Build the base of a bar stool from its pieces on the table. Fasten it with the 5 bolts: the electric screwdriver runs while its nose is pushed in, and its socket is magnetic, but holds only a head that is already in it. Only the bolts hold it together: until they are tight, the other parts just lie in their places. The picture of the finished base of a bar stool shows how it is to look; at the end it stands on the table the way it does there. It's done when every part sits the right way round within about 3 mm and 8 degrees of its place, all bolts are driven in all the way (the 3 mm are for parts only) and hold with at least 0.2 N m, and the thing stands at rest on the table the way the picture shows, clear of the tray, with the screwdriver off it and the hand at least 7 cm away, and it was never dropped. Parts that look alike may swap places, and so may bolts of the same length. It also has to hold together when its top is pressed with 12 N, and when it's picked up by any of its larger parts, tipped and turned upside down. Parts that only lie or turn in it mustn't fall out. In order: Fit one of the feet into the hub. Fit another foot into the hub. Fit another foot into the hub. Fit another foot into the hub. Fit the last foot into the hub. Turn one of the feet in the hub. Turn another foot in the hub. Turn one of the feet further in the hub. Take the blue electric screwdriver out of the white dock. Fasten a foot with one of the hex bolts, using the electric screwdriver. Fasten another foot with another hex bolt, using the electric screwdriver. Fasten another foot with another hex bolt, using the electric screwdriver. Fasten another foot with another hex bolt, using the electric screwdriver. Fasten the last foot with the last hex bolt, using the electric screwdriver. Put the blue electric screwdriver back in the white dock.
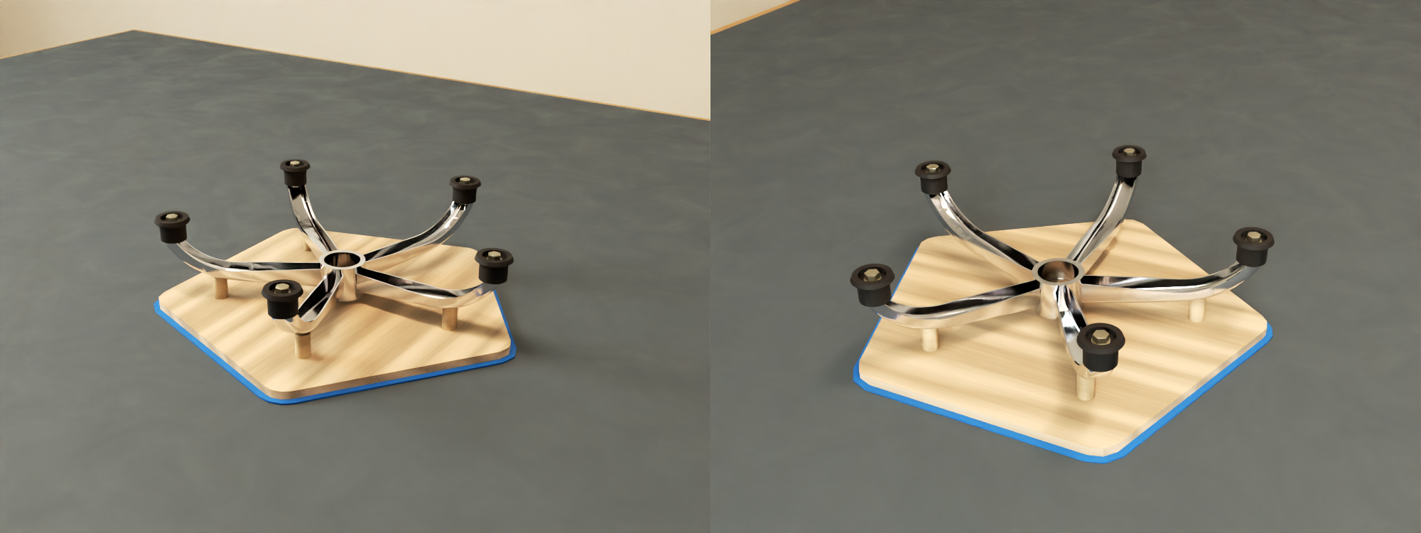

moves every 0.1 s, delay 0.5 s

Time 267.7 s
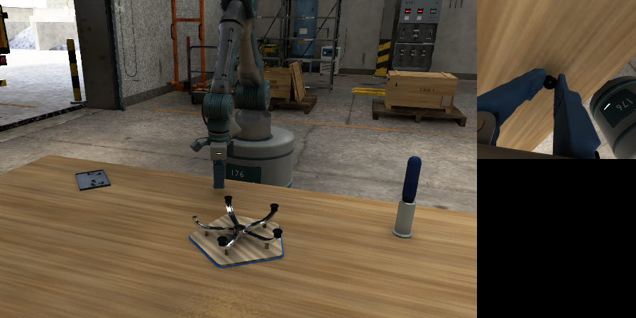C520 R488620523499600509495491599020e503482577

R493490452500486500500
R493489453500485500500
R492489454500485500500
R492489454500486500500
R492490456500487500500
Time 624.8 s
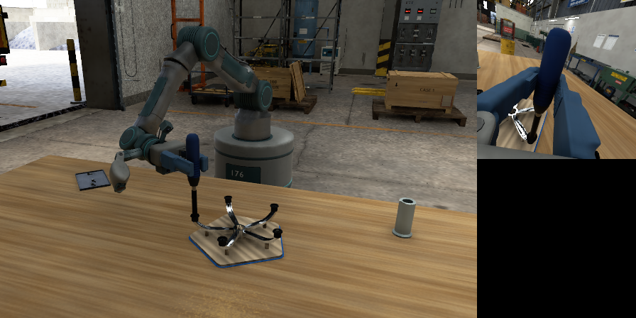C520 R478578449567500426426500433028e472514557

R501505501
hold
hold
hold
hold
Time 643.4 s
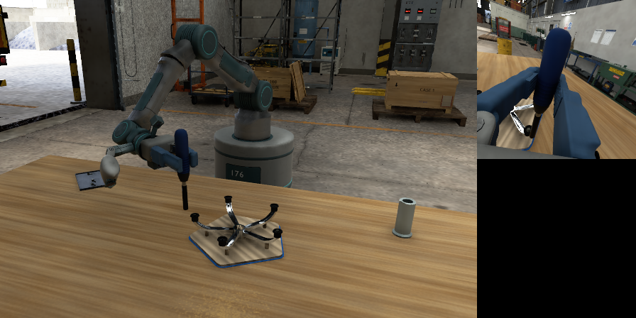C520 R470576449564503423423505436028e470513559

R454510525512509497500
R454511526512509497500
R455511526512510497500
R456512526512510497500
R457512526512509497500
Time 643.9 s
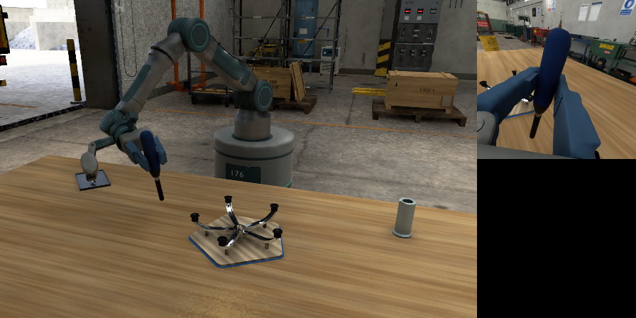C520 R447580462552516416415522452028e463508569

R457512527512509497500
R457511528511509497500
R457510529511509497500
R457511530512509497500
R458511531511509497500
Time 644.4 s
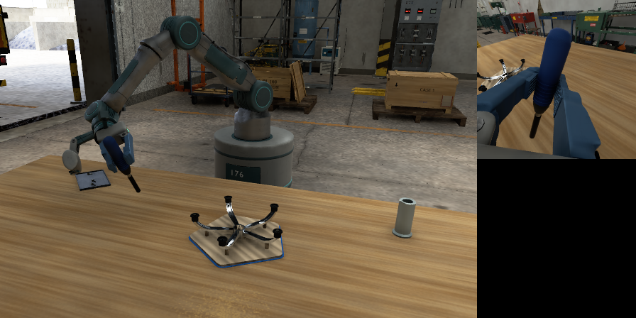C520 R422588476538532413410536474028e455506578

R458511531511509497500
R459511531511509497500
R459510530511509497500
R458512531511509497500
R457513532511508497500
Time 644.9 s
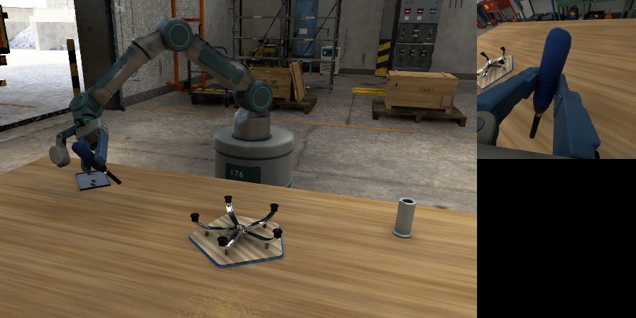C520 R396595493525550417411545500028e446509588

R458513533511508497500
R459512533510509497500
R461512533510509497500
R463513532510508498500
R468513527509507498500
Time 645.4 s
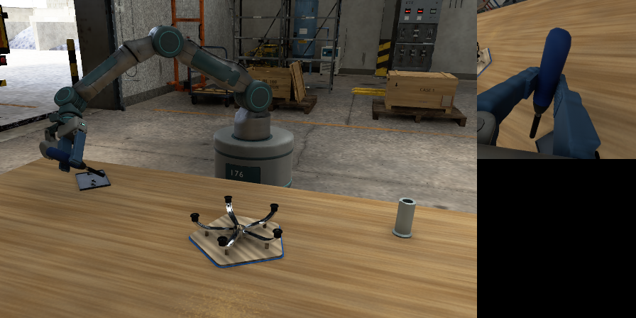C520 R375602508517563425415549521028e440514593

R475512522507505498500
R484512514504503499500
R492511508502502500500
R498508503
R501503501
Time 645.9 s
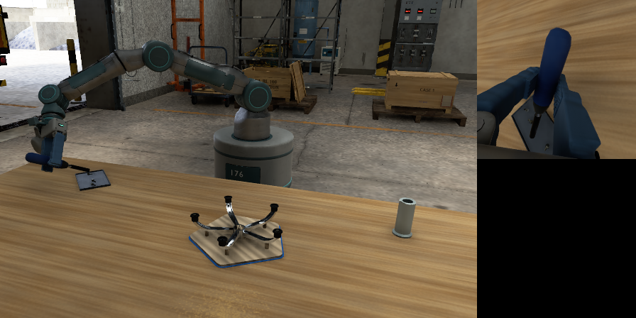C520 R353610526511576436423547543028e430526598

R502501501
hold
hold
hold
hold
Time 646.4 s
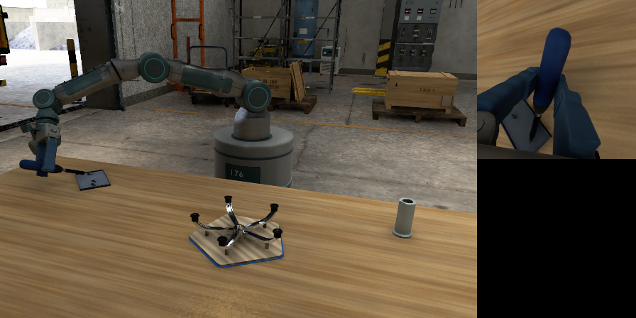C520 R346617531509580440426546549028e426536599

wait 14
R502499501501500499500
R502502502502501498500
R502505502503501496500
R503507503504500495500
R503507503504500495500
R504506502504500496500
R504504502503500497500
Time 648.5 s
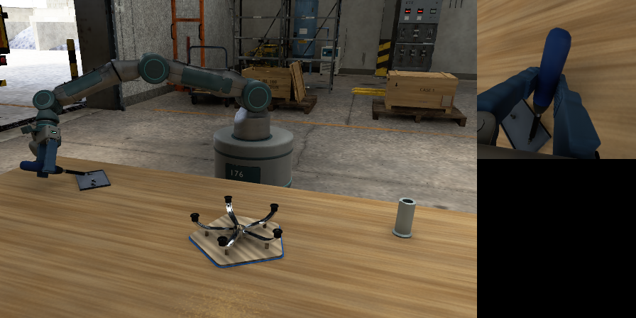C520 R346618531510580441426546550028e426537599

R504502502502500498500
R503500503
R503499502
R503498502
R503498501
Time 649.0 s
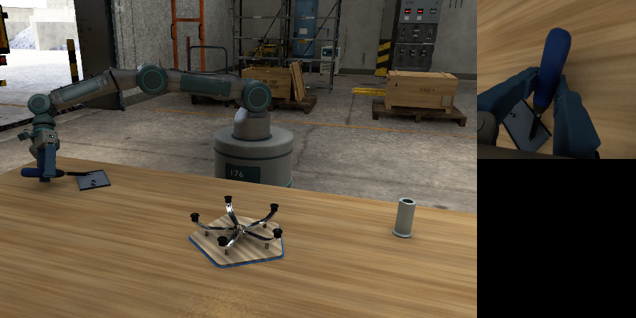C520 R347623532516583447431548554028e424548597

hold
hold
hold
hold
hold
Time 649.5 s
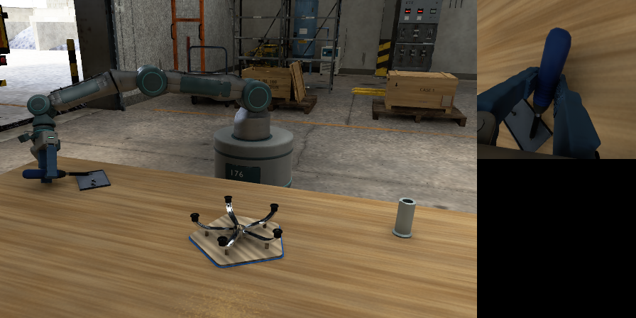C520 R347623533517584448432548555028e424548597

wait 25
R502497501498500501500
R503495502497500502500
R503495502497500503500
R503495502497500503500
R503495503497500503500
R503495503497500503500
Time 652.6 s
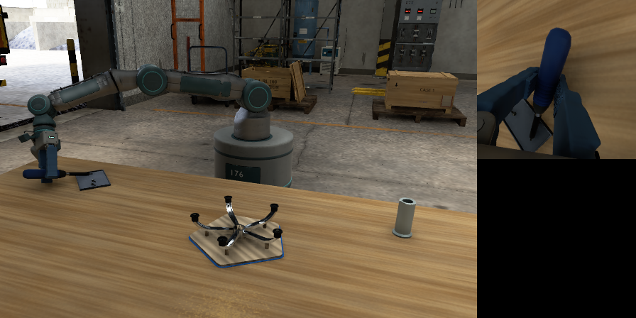C520 R348623533517584448431548555028e424547598

R503495503497500504500
R503495503497500504500
R503494503497500504500
R502494502497500503500
R502494502497500503500
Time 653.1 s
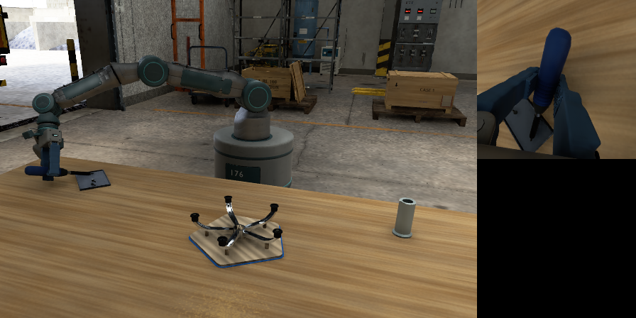C520 R349621533514582444430548553028e425540599

R502494501496500503500
R502495501497500503500
R502497501
hold
hold
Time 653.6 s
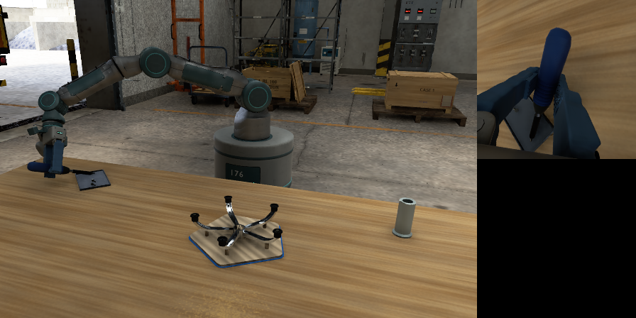C520 R350619535510580441427546551028e427532601

hold
hold
hold
hold
hold
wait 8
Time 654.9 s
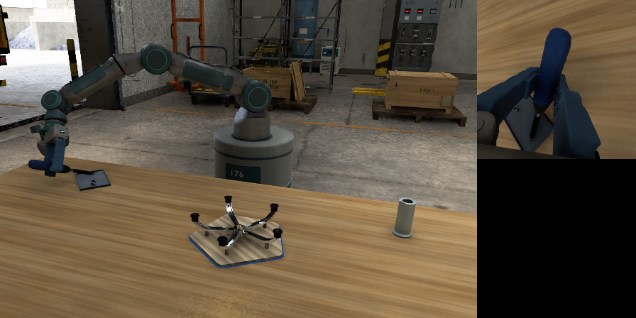C520 R350618535508579439426546550028e428529602

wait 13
R502498500499499500500
R503498499498497500500
R504498500497497499500
R504498500497497499500
R504498500497496499500
R505498499497496498500
R504498499497497499500
R504498499497497499500
R504499500
R502499501498499500500
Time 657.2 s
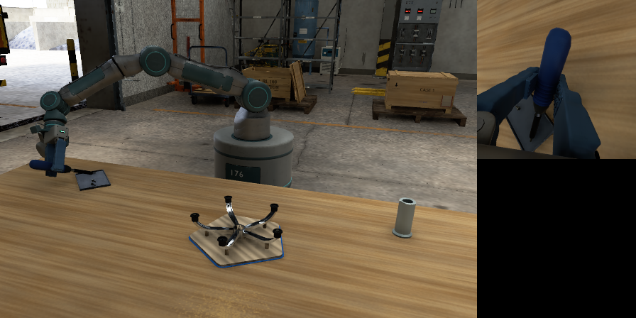C520 R351618534512577438425549546028e427531602

hold
hold
hold
hold
hold
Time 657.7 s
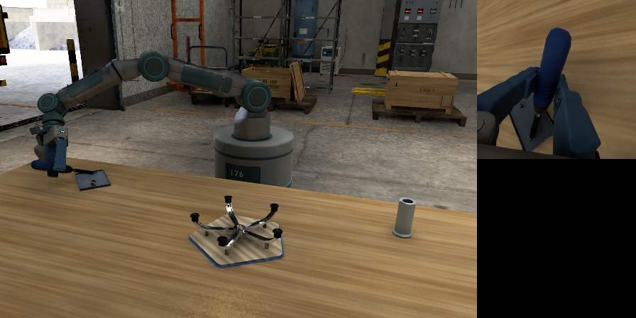C520 R353618534519575436425553540028e425535602

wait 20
R502498500500499502500
R503498499500498503500
R503498499501498503500
R503498499501499503500
R504498499501498503500
R505498499501498503500
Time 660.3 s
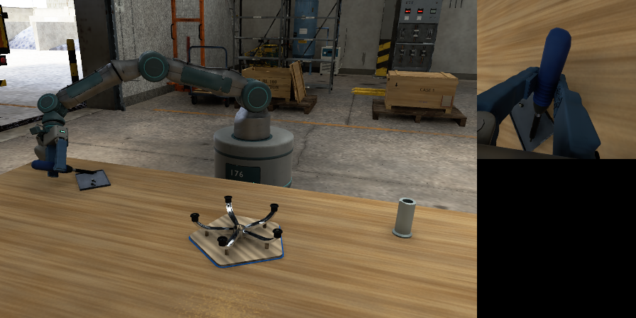C520 R353618534520574436425553539028e425536602

R504499500501498503500
R504499500501499503500
R503499501500499502500
hold
R501498501499500501500
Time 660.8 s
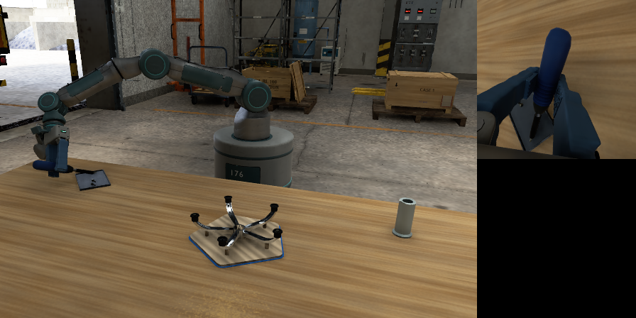C520 R354618534518577439422549538028e427533601

hold
R501498500
hold
hold
hold
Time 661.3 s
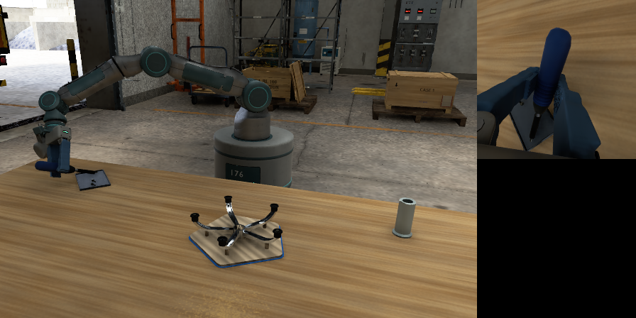C520 R355618533518579441420546538028e428532600

hold
hold
hold
hold
hold
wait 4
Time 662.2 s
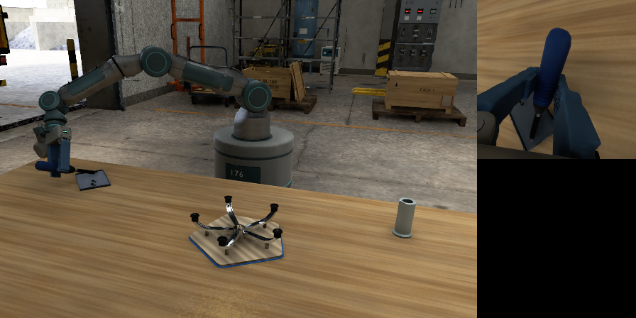C520 R355618533518579441420546538028e428531600

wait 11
R502498501500500502500
R502498501500500503500
R502497502501500503500
R502498502501501503500
R502497501501500503500
R502498501501500503500
R502498501501500503500
R503498501501500503500
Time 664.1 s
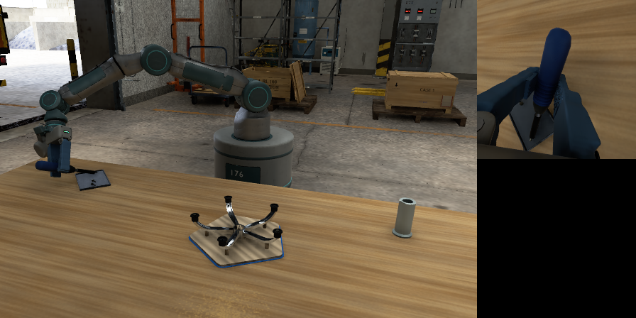C520 R356618533516580442419544538028e428530600

hold
hold
hold
hold
R501498500
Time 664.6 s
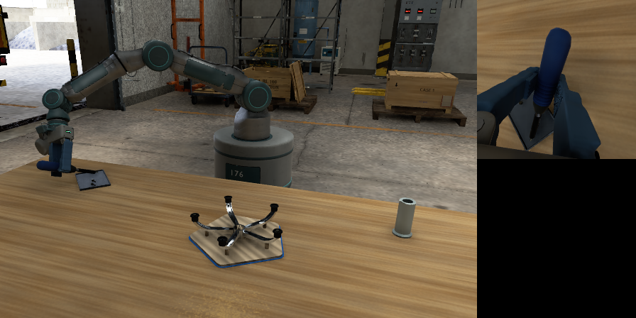C520 R356618534512582445417539540028e430526600

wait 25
R501497500
R501496500
R501494501
R500493501
R500493501
hold
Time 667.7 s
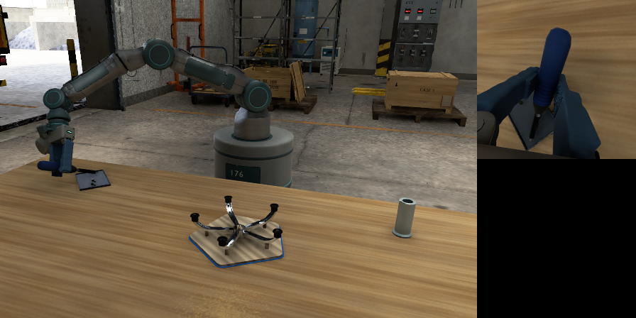C520 R356618534511583445417538540028e431525599

hold
hold
hold
hold
hold
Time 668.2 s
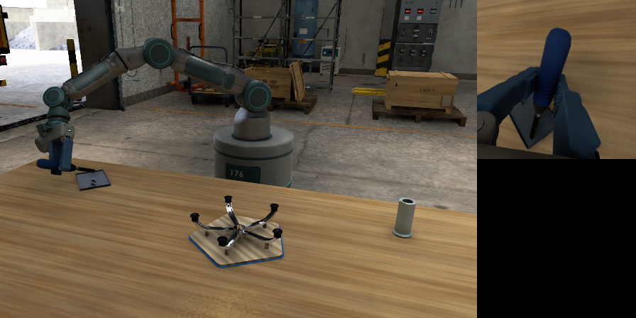C520 R356616534511583445416538540028e431524600

hold
hold
hold
R501497501
hold
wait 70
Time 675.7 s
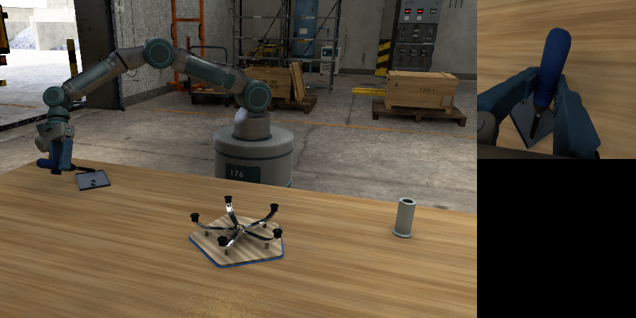C520 R356616534511583445417538540028e431524600

hold
hold
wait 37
R502496500
R502493500
R505489499501498500500
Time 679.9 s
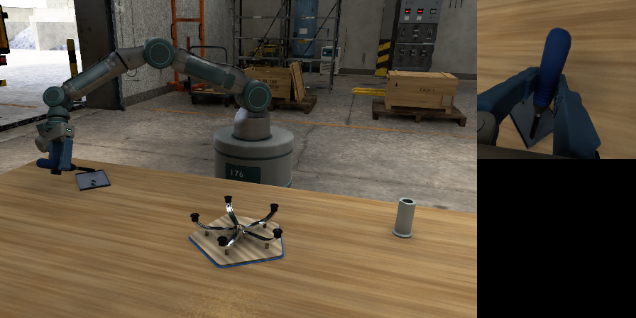C520 R356616534511583445417538540028e431524600

R509487496502495501500
R516490491503492502500
R522496487505489503500
R528499485506486503500
R532498484506484503500
R534498484506483504500
R534500485506483504500
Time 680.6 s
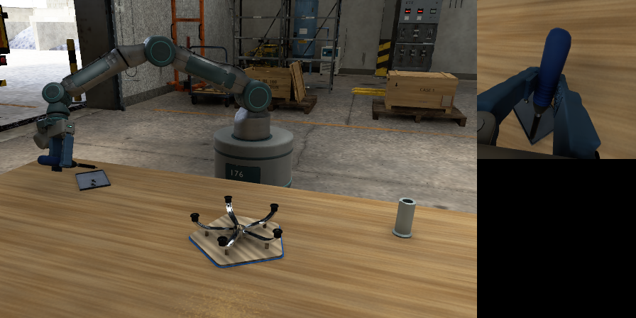C520 R358613532512584447414536537028e432522599

R533502485506483503500
R534503486505483502500
R535503487505483502500
R536502490506483503500
R536502492506482503500
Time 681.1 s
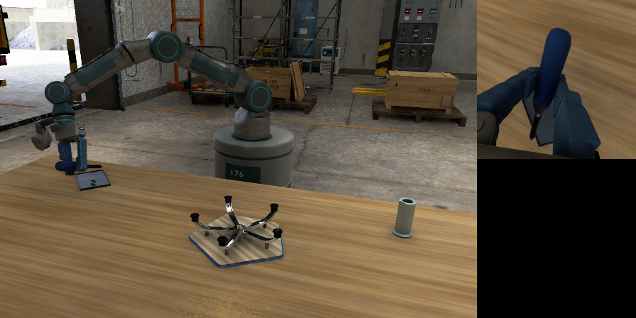C520 R374613524519590461405527514028e438518591

R536502494505482502500
R536503495505483501500
R535503496505483501500
R534502497506482502500
R533501499506482502500
